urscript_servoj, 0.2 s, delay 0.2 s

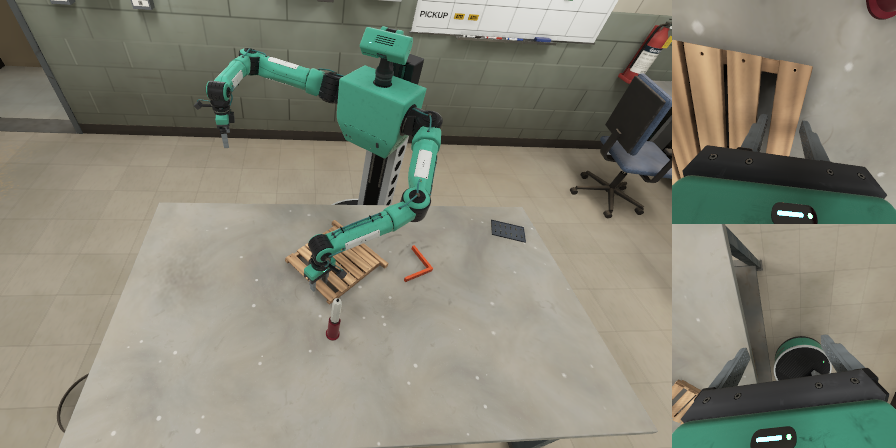R joints 111 68 -103 99 -81 95 -106, 558 -441 252, -1 0 -100, -69 -73 0, 106. L joints 77 25 -86 53 82 -82 -72, 768 244 32, -1 0 -100, 98 -17 0, 48. Torso joints 575. Base. Camera 1363 660 1127, -58 -36 -73, -59 80 8
servoj([1.9306, 1.1848, -1.7987, 1.7348, -1.4207, 1.6523, -1.8437]) # right
rq_move(9) # right
servoj([1.3512, 0.4368, -1.4928, 0.9240, 1.4260, -1.4358, -1.2540]) # left
rq_move(144) # left
set_torso([0.575])
set_base([0.000, 0.000, 0.0000])

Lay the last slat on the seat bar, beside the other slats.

servoj([1.3597, 0.4401, -1.4887, 0.9339, 1.4267, -1.4476, -1.2481]) # left
set_base([0.000, 0.000, 0.0001])
